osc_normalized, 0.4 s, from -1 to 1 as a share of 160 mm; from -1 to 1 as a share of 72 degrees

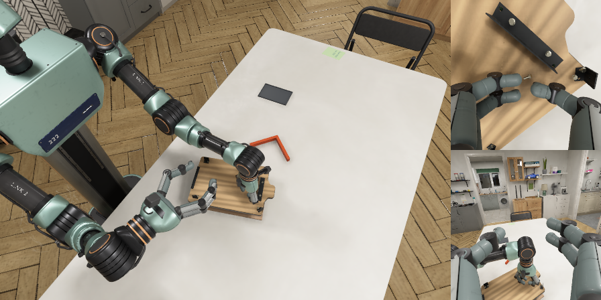R 633 -2 507, 20 98 -1, 98 -20 -2, 56, tips 0 -37 146, 12 36 147, -12 36 147. L 650 191 99, -4 3 -100, 82 -57 -5, 11, tips 0 15 129, 12 -13 130, -12 -14 130. Base. Camera 876 -225 1088, -33 45 -83, 85 53 -5

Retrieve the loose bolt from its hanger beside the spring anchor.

[0.000, 0.000, 0.000, 0.000, 0.000, 0.000, 0.11, 0.000, 0.000, 0.000, 0.000, 0.000, 0.000, 0.000, 0.000, 0.000, -0.002, 0.002, -0.023, -0.001, -0.006, -0.104, 0.83, 0.000, 0.000, 0.000, 0.000, 0.000, 0.000, 0.000, 0.000, 0.000, 0.000, 0.000, 0.000]
